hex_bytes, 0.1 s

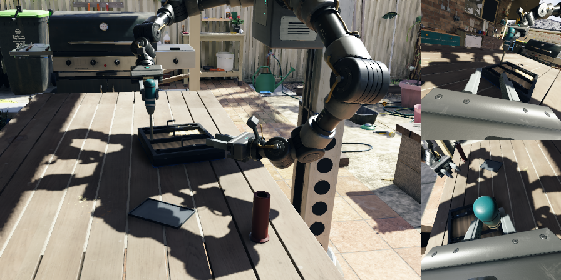R -204 340 1376, 20 64 -74, -96 0 -27, 36. L 19 412 1139, -85 2 53, 53 -1 85, 40. Base. Camera 543, 1 34 94, 100 -2 0

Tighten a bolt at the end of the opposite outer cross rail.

800800800800800800C25800800800800800800A1B800800800
